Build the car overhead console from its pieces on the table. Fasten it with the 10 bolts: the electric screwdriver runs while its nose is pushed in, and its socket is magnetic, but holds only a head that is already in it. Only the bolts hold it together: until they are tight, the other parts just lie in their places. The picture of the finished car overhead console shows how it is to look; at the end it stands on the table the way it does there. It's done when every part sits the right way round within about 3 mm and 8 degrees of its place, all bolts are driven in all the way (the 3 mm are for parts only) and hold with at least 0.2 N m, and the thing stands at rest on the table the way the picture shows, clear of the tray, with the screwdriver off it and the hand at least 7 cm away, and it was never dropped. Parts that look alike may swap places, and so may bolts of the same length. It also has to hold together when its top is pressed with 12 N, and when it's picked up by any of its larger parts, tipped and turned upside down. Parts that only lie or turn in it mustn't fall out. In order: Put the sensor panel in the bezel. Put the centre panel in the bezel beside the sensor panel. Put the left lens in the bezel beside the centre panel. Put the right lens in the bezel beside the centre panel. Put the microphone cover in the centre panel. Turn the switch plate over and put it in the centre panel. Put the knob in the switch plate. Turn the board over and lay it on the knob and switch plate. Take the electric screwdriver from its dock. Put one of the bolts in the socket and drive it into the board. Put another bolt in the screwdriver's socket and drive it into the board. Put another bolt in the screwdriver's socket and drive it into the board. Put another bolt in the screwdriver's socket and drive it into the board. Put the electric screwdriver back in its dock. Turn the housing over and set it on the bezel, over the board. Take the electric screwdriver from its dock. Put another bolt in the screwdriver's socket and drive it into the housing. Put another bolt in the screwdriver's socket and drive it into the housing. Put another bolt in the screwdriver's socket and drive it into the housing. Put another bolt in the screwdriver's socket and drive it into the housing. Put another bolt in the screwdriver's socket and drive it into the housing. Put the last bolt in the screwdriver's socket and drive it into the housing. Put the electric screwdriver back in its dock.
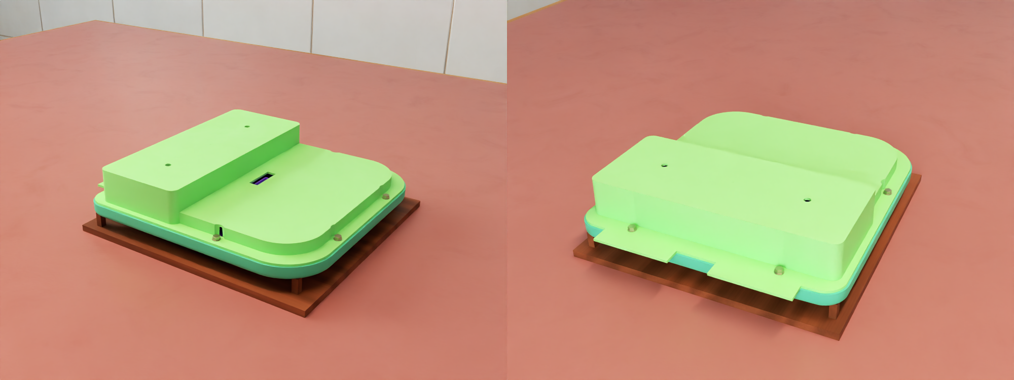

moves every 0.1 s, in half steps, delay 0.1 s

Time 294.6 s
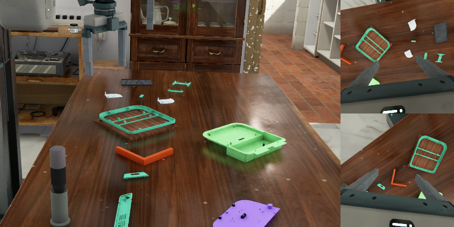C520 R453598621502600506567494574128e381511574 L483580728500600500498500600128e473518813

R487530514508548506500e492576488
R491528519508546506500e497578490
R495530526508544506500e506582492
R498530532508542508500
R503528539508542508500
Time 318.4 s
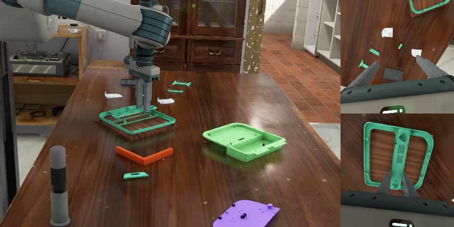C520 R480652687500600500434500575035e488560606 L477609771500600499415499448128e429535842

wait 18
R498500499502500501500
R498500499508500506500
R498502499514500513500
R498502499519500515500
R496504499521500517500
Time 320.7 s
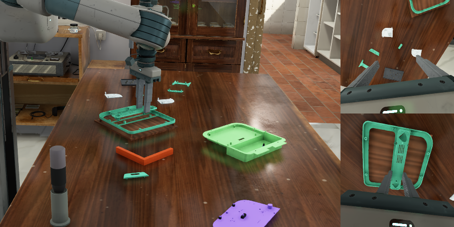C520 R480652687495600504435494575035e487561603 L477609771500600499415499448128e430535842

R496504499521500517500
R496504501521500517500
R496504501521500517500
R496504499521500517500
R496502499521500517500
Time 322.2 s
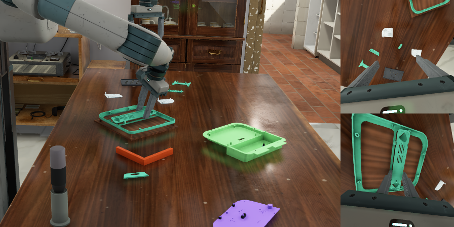C520 R479656687475593528439463570035e480569588 L477609771500600499415499448128e429535842

R501500496495500495500
R501500496492500492500
R501500496489500491500
R501502496489500489500
R499502496487500489500
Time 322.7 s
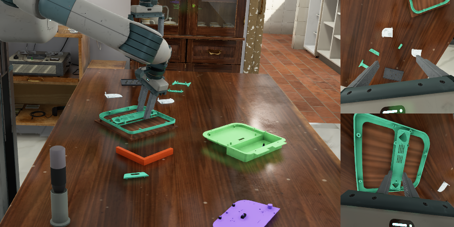C520 R480657686479595523438469572035e481568590 L477609771500600499415499448128e429535842

R499504496486500487500
R499502496484498488500
R499504496484498486500
R499504498481498485500
R501504498481500483500
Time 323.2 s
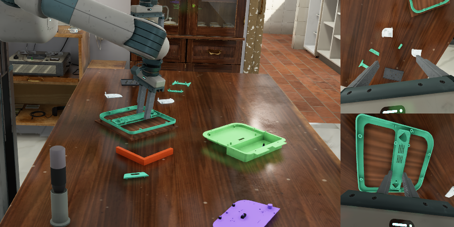C520 R480658686488598513435483574035e483566595 L477609771500600499415499448128e429535842

R502502499483500484500
hold
hold
hold
hold
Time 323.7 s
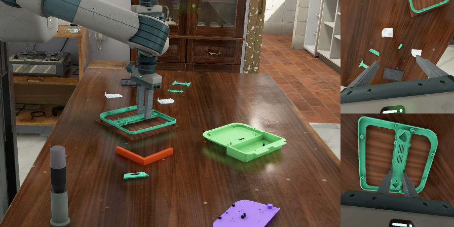C520 R480658686496600504434495575035e486565602 L477609771500600499415499448128e430535842

hold
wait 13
R498500499499500498514
R498500499499500498505
hold
hold
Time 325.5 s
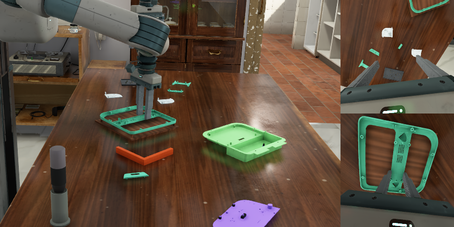C520 R481658686497600504434495575040e486565603 L477609771500600499415499448128e429535842

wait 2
R498492499
R497478497e504480501
R497464497
R498456499
R499460498
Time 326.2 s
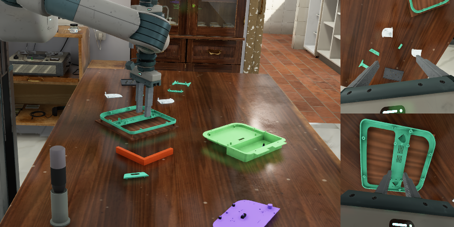C520 R480655686497600504434495575040e486562603 L477609771500600499415499448128e430535842

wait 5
R498498499
hold
hold
hold
hold
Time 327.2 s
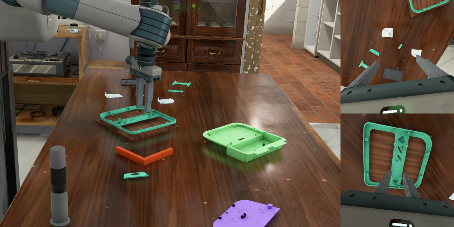C520 R480651686497600504434495575040e487559602 L477609771500600499415499448128e430535842

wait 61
R498490499 L504502505500498500481
R498472499 L512514520500492500500
R497452490500508500500 L527528538500484500460
R498432471498526501500 L545544556500474500463
R497426445499550502500 L559556571500466500460
R500430419497576503500 L568564579502462499462
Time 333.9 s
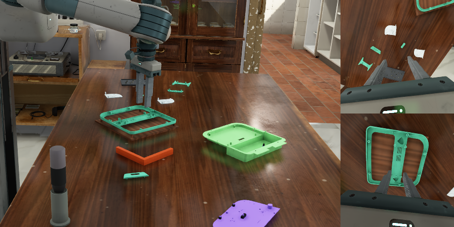C520 R480645685497600503438495578040e487556600 L481613776499600499419499442072e428536843

R499442401497596503500 L571570584501462498500
R499452392497608503500 L572572586501462498500
R500456390496612501500 L570572588501460498500e512520492
R501454392496612501500 L570568588501460498500
R500454394497612503500 L570564588501460498500
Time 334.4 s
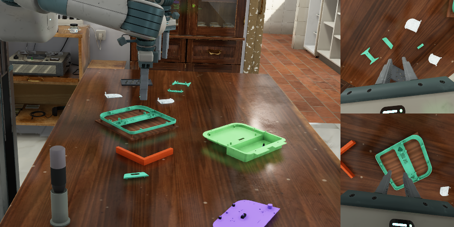C520 R481632666498600503498496600040e481550580 L495628794499600499437498422034e428542842

R498456397497612503500e443474406 L572564588501460498500
R497458393497612503500 L572564586501460498500
R500456390496610501500 L573564581501462498500
R499456386496610501500 L568566579501464498500
R499456386496612501500 L559566571503468497500
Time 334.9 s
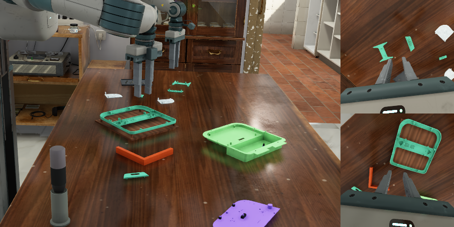C520 R481623644499600502571499570040e468545559 L510642812499600498462498407034e434546839

R499454386498612501500 L547562557503474497500
R497456387498612501500e411472421 L529556536
R495456387498608501500 L514544515501492498500
R495460393498600501500 L505528505
R496464410498586501500 L502514499
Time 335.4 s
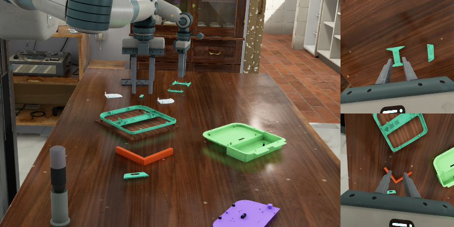C520 R481614620500600501600500498040e450540541 L519655823500600499478499402034e441553833

R499472430498566499500 L500504500
R497480453498546501500 L500502500
R499490475
hold
hold
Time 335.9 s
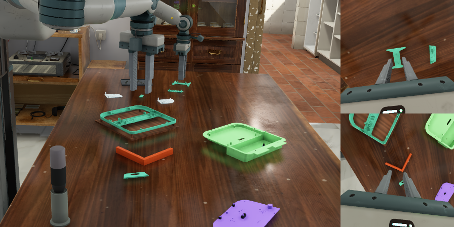C520 R481609606500600501588500453040e438537533 L519657823500600499479500402034e441555832

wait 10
R498498499
hold
hold
L499502498
L500514500
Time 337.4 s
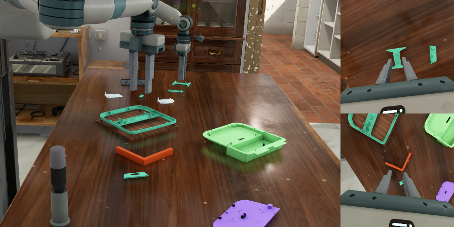C520 R481609606500600500588500453040e438537533 L520657823500600499479500402034e441554832

L500526500
L498534501
L498532499
L498522501
L498512501
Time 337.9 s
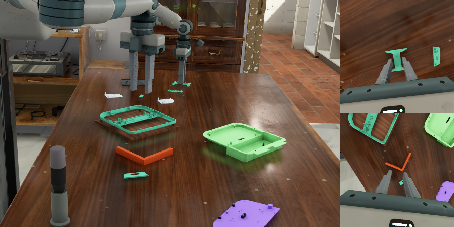C520 R481609606500600500588500453040e438537533 L520663824500600499479499402034e443557831

hold
hold
L498502501500500500482
hold
hold
hold
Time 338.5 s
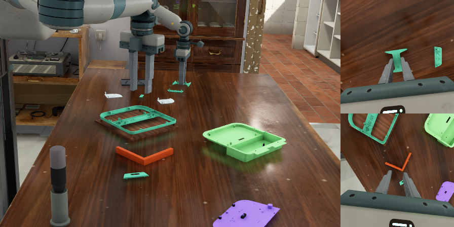C520 R481609606500600500588500453040e438537533 L520664824500600500479500402024e443558830

hold
L498502499500500500492
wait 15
L498498499
L498480499
L494458493
L485436475499496498500
L473428449500490500500
L463442421500484500500
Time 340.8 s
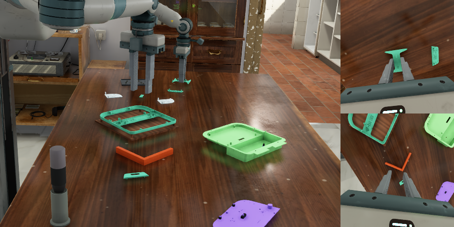C520 R481609606500600500588500453040e438537533 L519659823501600500479500402023e441555832

L457464400498480501500
L452484387499478502500
L450492381498476501500
L445492378499476502500e510498493
L441490379498476501500
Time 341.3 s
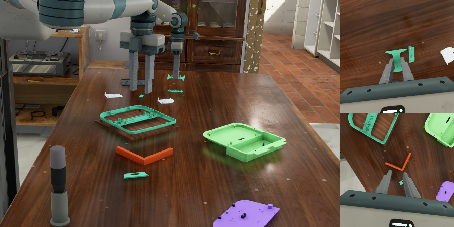C520 R481609606500600500588500453040e438537533 L511651803501600500493500400023e438552835

L441490379498476501500
L446494380498474501500
L450496381499474502500
L455494382499476502500e541514468
L452492380500476500500
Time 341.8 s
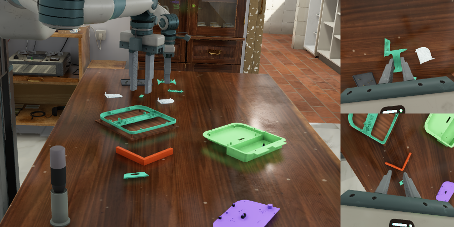C520 R481609606500600500588500453040e438537533 L500650778501600499511499401023e441553833

L447490378500476500500
L443490377500476500500
L443492377498476501500e553524446
L445494378498476501500
L447496378498476501500
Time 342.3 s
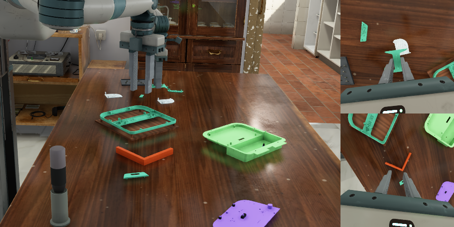C520 R481609606500600500588500453040e438537533 L490649753501600500528500404023e451557824

L443496379499474502500
L438496380501474502500
L438494382500476500500e555538414
L440494382500476500500
L444496381498476501500
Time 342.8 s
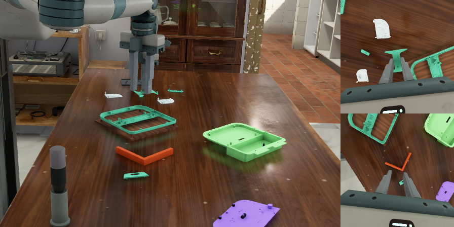C520 R481609606500600500588500453040e438537533 L479648727500600500544500410023e462565809

L444498381498476501500
L445498378498476501500e544544384
L448498380500476500500
L454504395500480500500
L462512415500482500500
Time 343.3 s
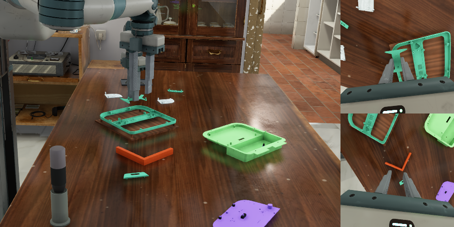C520 R481609606500600500588500453040e438537533 L468648702500600499559500419023e472574787

L475526449
L487532477
L495528495
L498518501
hold
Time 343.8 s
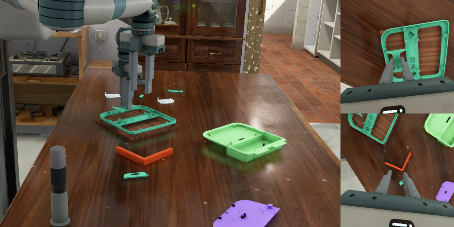C520 R481609606500600500588500453040e438537533 L463653691500600500566500424023e474581775

hold
L498500501
hold
hold
L499500502
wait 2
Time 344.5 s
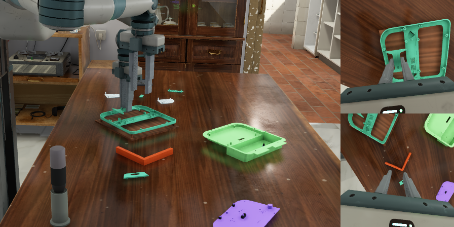C520 R481609606500600501588500453040e438537533 L463654691500600499565500424023e473582775

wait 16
L499504502
L499512502
L499518504
L499522504
L499518502e496504501
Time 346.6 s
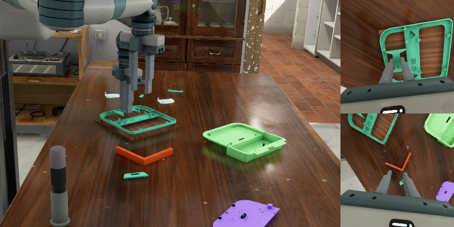C520 R481609606500600501588500453040e438537533 L464656691500600500565500424023e473583775

L501514502
L500508500
L498506501
L496504501
hold
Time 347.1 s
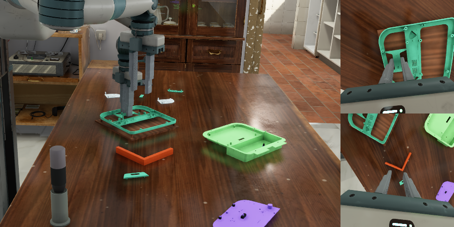C520 R481609606500600501588500453040e438537533 L464659691500600499565500424023e472583775

L499502502
L499500502
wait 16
L498500501500500500514
L498500501500500500507
hold
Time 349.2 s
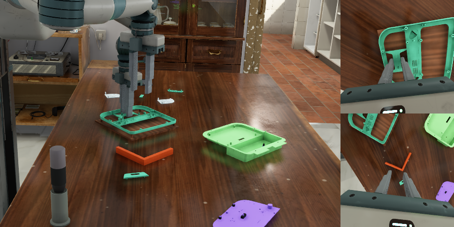C520 R481609606500600501588500453040e438537533 L464659691500600500565500424038e472584775

hold
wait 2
L499492502
L497478505
L497466505
L497456503
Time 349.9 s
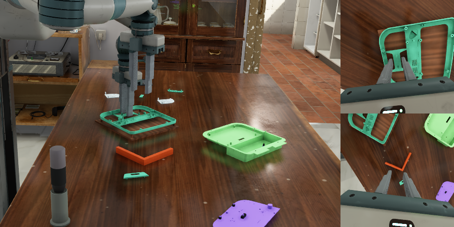C520 R481609606500600501588500453040e438537533 L463658691500600500565500424030e472583775

L498460501
hold
L498488501
hold
hold
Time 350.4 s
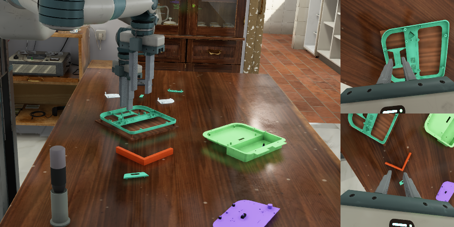C520 R481609606500600501588500453040e438537533 L463652691500600500565500424030e474581775

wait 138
L496486501
L496468501500500500496
L497452511500514500500e515464508
L499444525500534500493
L498456546500562500500
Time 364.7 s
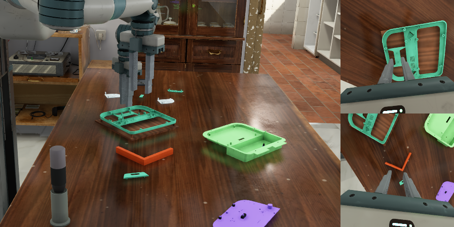C520 R481609606500600501588500453040e438537533 L463648691500600500564500423026e475578775

L499478563498586501500
L497496571498604501500e495446570
L501506577500612500500
L503508576500614500500
L503510578500614500503e484448569
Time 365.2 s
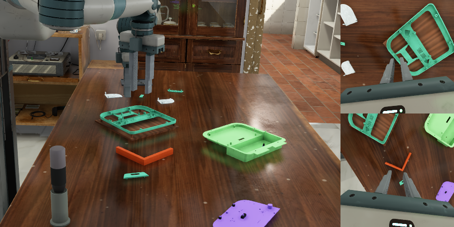C520 R481609606500600501588500453040e438537533 L463644703500600499511499401019e475567787

L502508581500612500500
L502506581500612500496
L500504581500612500500e475444567
L502506581501614502500
L502506582500614500500
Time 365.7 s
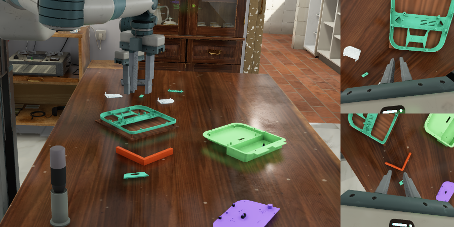C520 R481609606500600501588500453040e438537533 L464646719500600499435499424018e471557801

L502508582500614500500e465450562
L500508581500614500500
L500506581500614500500
L500508581500614500500e465452551
L498512584500614500500
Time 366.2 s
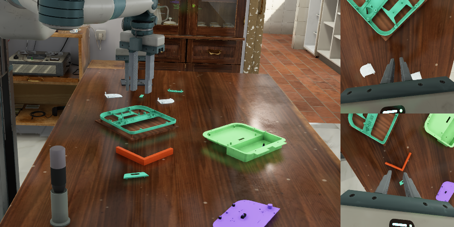C520 R481609606500600500588500453040e438537533 L464647736499600500400499495018e463546814

L498514582501614502500
L497512578501612502500e465456539
L500510573500608500500e459472540
L500508568500600500500e447498548
L500506558502586499500e441522550
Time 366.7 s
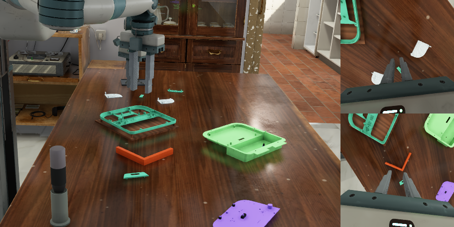C520 R481609606500600500588500453040e438537533 L464650752499600500428499569018e455538824

L500502546502566499500e445526542
Re505500503 L498502532502544499500
hold
L498500507
hold
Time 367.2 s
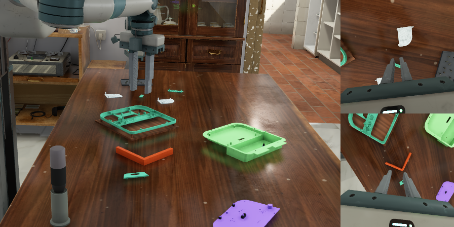C520 R481609606500600500588500453040e438537533 L464651761499600500465499594018e445542832

hold
hold
hold
B493500500
B479501500
B463502500
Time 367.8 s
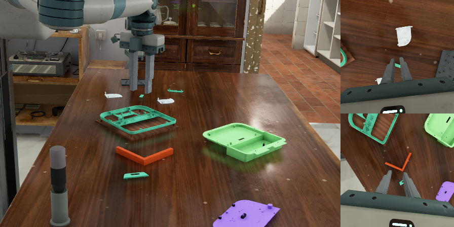C520 R481609606500600500588500453040e437537533 L464651761499600501466499594018e444542832

B452503499
B448504499
B453503500
B465502500
B483501500
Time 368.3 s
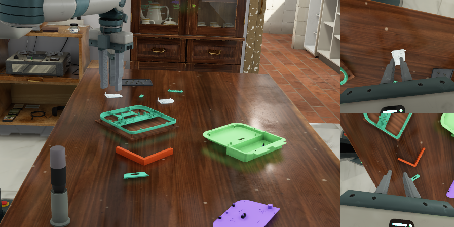C520 R456608607501600500588500453040e414537533 L440650762500600501466499594018e421542833

hold
hold
hold
hold
hold
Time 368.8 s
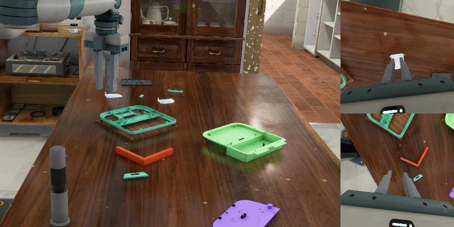C520 R455610607500600500588501453040e411537534 L438651762499600501466499594018e417542833

hold
hold
hold
hold
hold
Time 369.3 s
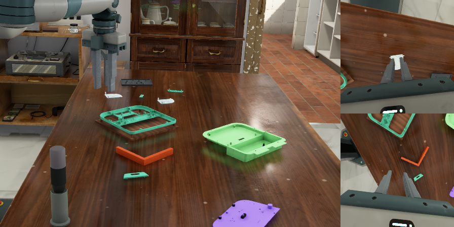C520 R453609607500600500588500453040e410537534 L437651762499600501466499594018e417542833

hold
hold
hold
hold
hold
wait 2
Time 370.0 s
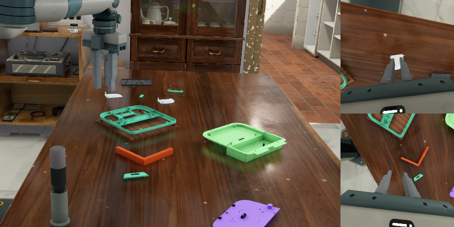C520 R453609607500600500588500453040e410537534 L437651762499600501466499594018e417542833

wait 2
L500508500
L501522502
L502530499
L500530500
L500522500499500498500
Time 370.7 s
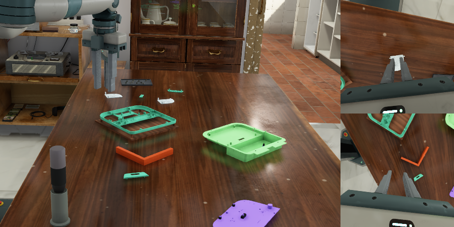C520 R453609607500600500588500453040e410537534 L437654762499600501466499594018e417544832

L498516501e496518501
Le491520505
L498504501
L498502501
L500500500e496508501
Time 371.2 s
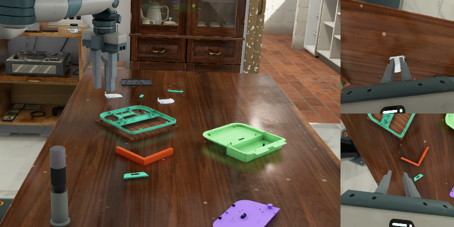C520 R453609607500600500588500453040e410537534 L437657762500600500466499594018e417547833

hold
hold
hold
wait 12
L498506501
L498516501
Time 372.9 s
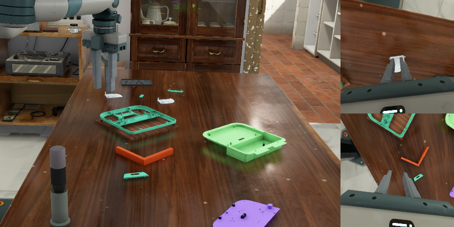C520 R453609607500600500588500453040e410537534 L438657762500600500466500594018e416548833

L499524502
L501526502498500501500
L498522501
L498516501
L498508501
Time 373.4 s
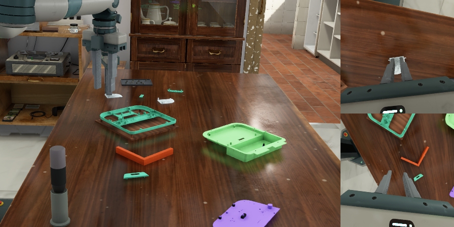C520 R453609607500600500588500453040e410537534 L438662762499600500466500594018e416551832

L498504501500500500515
hold
hold
hold
hold
